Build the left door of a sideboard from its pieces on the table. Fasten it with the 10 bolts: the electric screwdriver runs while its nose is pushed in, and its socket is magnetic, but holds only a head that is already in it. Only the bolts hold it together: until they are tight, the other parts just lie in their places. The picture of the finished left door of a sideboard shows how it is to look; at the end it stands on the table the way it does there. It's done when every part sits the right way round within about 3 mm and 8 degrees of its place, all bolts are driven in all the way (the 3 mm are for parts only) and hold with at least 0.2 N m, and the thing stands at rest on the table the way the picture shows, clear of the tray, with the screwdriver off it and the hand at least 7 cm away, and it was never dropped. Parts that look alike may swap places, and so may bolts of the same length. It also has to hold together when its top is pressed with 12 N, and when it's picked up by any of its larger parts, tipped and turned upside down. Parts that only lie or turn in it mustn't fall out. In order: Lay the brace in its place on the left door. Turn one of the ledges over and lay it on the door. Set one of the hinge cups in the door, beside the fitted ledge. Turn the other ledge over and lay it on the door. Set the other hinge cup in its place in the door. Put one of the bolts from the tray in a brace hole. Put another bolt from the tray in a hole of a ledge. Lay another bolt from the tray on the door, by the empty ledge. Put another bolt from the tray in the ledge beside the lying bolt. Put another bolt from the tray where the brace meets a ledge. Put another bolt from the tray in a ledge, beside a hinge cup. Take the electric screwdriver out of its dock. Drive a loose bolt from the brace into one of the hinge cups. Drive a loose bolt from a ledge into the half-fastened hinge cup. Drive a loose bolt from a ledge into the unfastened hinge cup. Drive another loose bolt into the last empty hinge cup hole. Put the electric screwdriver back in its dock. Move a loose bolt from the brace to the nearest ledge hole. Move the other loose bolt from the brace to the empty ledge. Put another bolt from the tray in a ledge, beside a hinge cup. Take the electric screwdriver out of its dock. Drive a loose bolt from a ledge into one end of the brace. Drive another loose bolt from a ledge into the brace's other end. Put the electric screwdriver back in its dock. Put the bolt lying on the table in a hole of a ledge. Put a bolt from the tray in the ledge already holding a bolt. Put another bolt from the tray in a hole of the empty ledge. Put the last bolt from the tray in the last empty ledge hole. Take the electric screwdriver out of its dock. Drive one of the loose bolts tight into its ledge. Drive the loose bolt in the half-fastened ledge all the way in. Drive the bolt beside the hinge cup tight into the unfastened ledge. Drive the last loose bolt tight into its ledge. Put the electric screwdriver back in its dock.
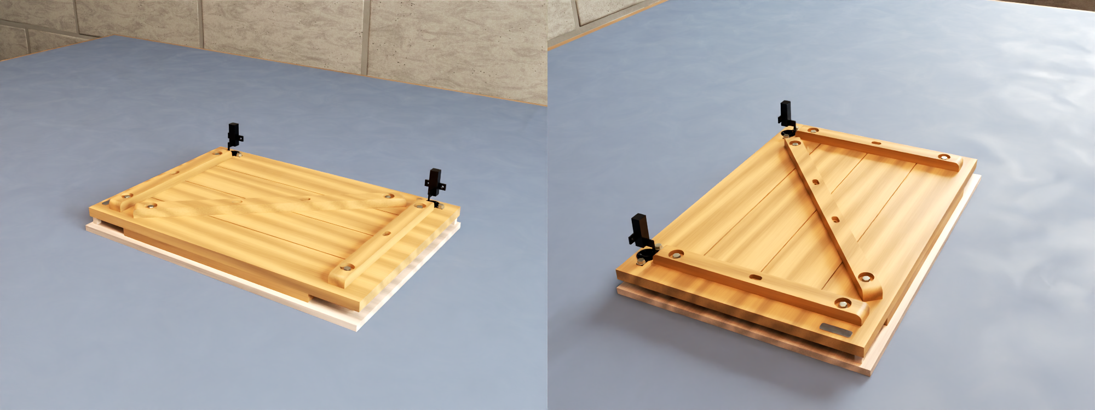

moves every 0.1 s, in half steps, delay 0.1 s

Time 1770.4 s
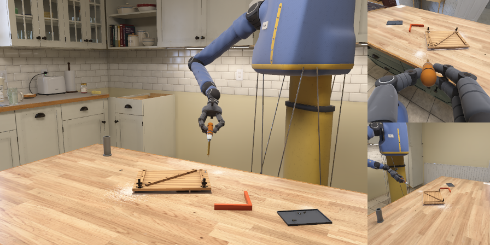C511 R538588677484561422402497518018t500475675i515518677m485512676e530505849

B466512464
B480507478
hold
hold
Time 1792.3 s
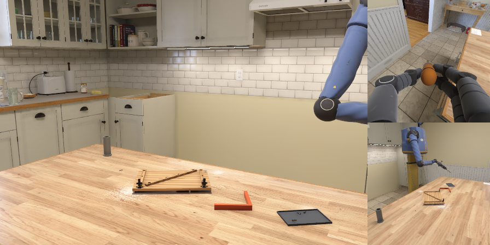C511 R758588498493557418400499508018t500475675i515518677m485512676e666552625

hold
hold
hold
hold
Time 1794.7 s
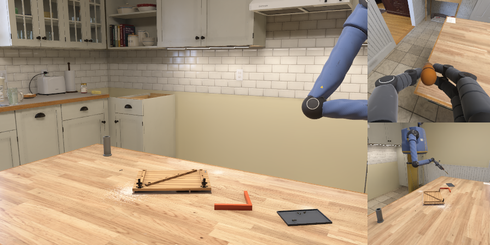C511 R727584518478563426404501530018t500475675i515518677m485512676e660554647

R433494545503518501500i500477489e549528596
R432492546501518502500e553524594
R430494547501518502500e555522593
R431498545501518502500e556518588
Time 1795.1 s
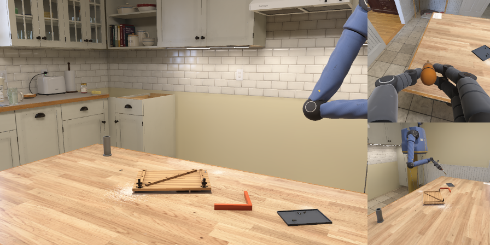C511 R713583526471565430408501539018t500475675i515518677m485512676e670559668

R432498542501518502500e559514580
R430494538501518502500e563512571
R430492538501518502500e571514564
R434490538501518502500e577514557
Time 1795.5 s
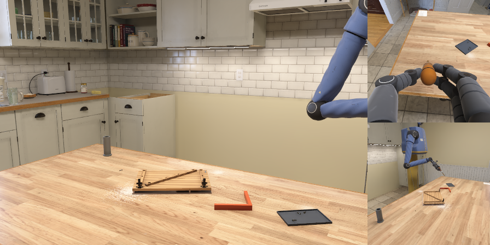C511 R695583537462567436415500552017t500475675i515518677m485512676e682562686

R435490540501518502500e575510549
R434490543501518502500m500496499e558506542
R433494544501518502500e551504539
R428496544502518504500
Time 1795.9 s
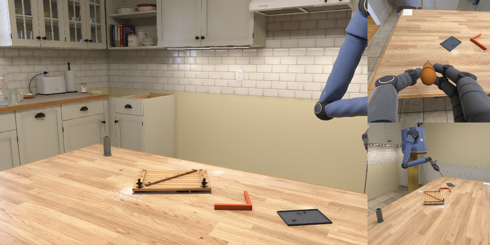C511 R680581546455568442422500562017t500475675i515518677m485512676e696564696

R430494543502518504500
R431494540499516503500
R431494540499516503500
R431494540501518502500e522498520
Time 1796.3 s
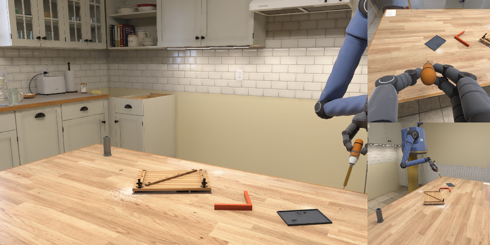C511 R663581555447568449430499571018t500475675i515518677m485512676e697563703

R433496541502518504500e532502519
R436498542500518504500
R430498543499518503500
R426498540499516503500
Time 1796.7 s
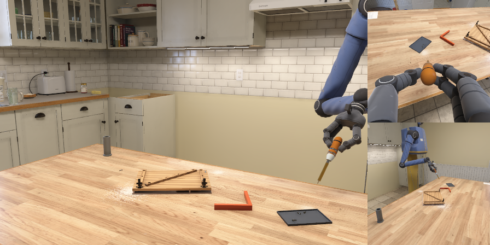C511 R649581563441568455438498578018t500475675i515518677m485512676e699562707

R424496537500516504500e465486516
R425494534500518504500
R429496532499518503500e470486511
R432500533499516503500
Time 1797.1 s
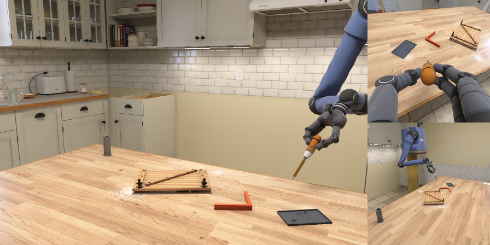C511 R632581572435566463448497586018t500475675i515518677m485512676e693559710

R433498537500516504500
R433498541500516504500e475486517
R431496540498516505500
R426496540498516505500e472482519
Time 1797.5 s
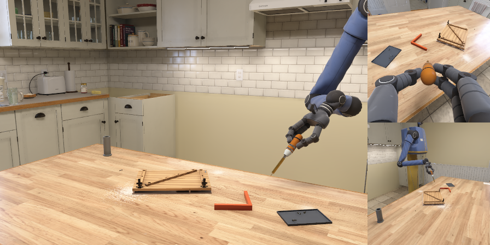C511 R616582580430565471460497591018t500475675i515518677m485512676e687556714

R426496540500516504500
R427496538498516505500m500495498e478484514
R429500537498516505500
R430504538498516505500
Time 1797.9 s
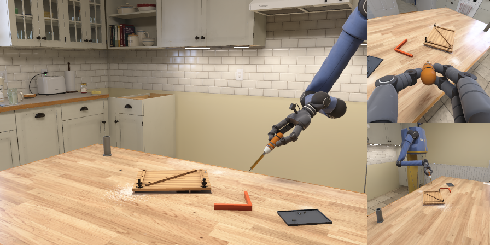C511 R596582590424562480472497596018t500475675i515518677m485512676e682553716

R430502538498516505500e487490509
R428498539498516505500
R430494534498516505500e484494499
R437498530498514505500
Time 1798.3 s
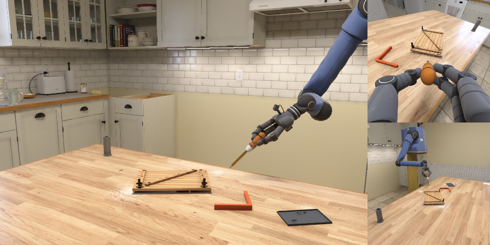C511 R579583599421560489484497599017t500475675i515518677m485512676e679551717

R449500524498514505500
R464502518498512505500e492504488
R472500515
R476502515499502503500
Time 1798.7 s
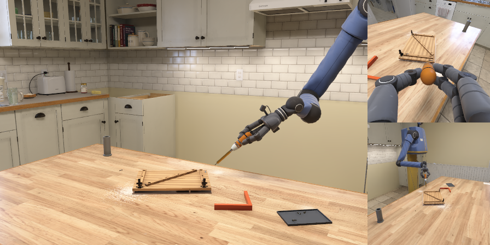C511 R568584604418558496494498600017t500475675i515518677m485512676e677551714

R484506513
R491514509
R497510504
hold
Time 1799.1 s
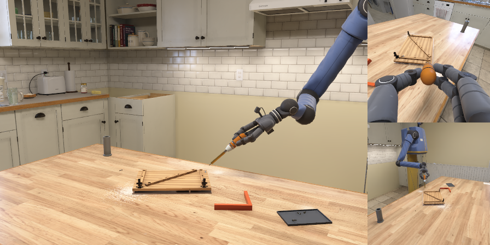C511 R562586607418556497496499600017t500475675i515518677m485512676e678551715

hold
R504496500
hold
hold
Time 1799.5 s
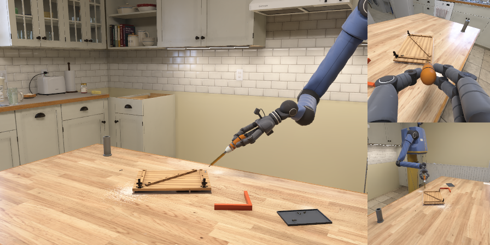C511 R562588607418556497496499600017t500475675i515518677m485512676e678552715

hold
hold
hold
hold
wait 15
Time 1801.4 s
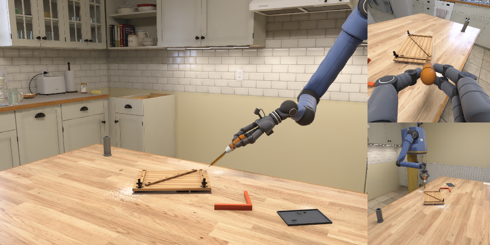C511 R562588607417556497496499600017t500475675i515518677m485512676e678552715

hold
hold
hold
hold
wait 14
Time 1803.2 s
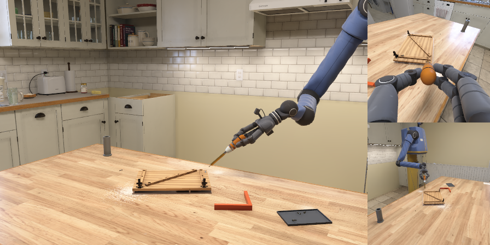C511 R562588607418556497496499600017t500475675i515518677m485512676e678552715

hold
hold
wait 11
R503496501500500504500
R503496501499500507500e499496507
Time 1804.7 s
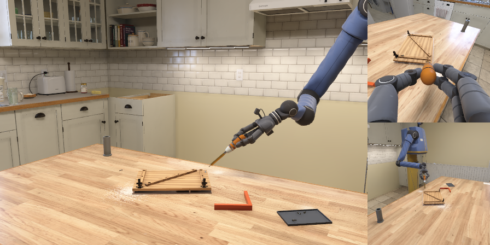C511 R562588607417556497496499600017t500475675i515518677m485512676e678552715

hold
hold
hold
hold
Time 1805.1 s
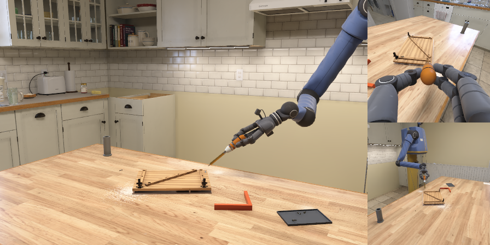C511 R562588607416554497495499600017t500475675i515518677m485512676e678551716

hold
hold
hold
hold
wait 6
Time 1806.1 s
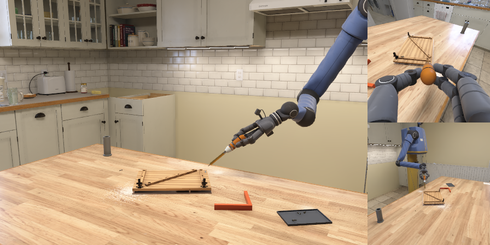C511 R562588607416554497495499600017t500475675i515518677m485512676e678551716

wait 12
Rm500496499
hold
hold
hold
hold
hold
hold
hold
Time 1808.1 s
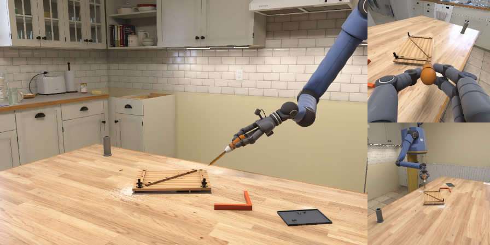C511 R562588607416554497495499600018t500475675i515518677m485512676e678551716

hold
hold
hold
hold
Rm500495498
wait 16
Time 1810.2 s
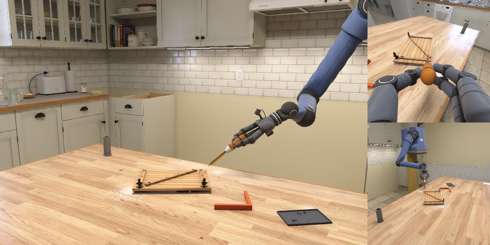C511 R562588607416554497495499600017t500475675i515518677m485512676e678551716

hold
hold
hold
hold
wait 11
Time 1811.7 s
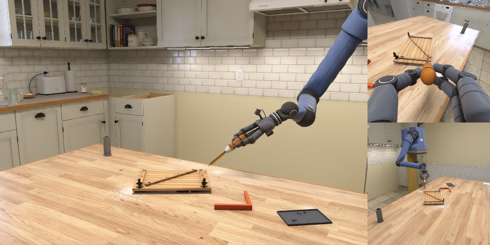C511 R562588607416554497495499600017t500475675i515518677m485512676e678551716

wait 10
Ri500478490
hold
hold
hold
hold
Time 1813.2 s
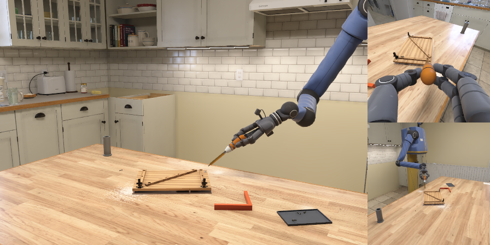C511 R562588607416554497495499600017t500475675i515518677m485512676e678551716

hold
hold
hold
hold
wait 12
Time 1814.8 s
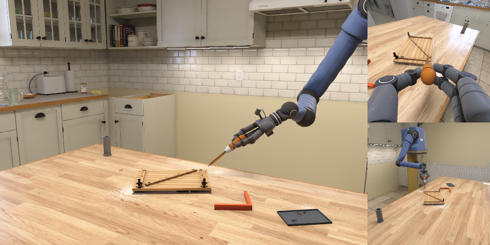C511 R562588607416554497495499600017t500475675i515518677m485512676e678551716

hold
hold
hold
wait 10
R505486497
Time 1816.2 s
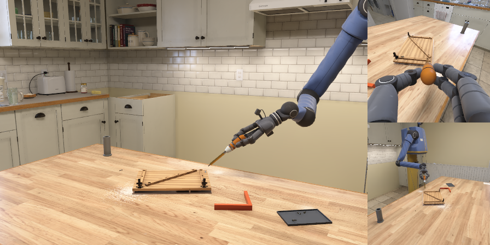C511 R562588607416554497495499600017t500475675i515518677m485512676e678551716

R507472496
R503458492499500494500
R495452487501500484500e478496489
R484444481502500470500
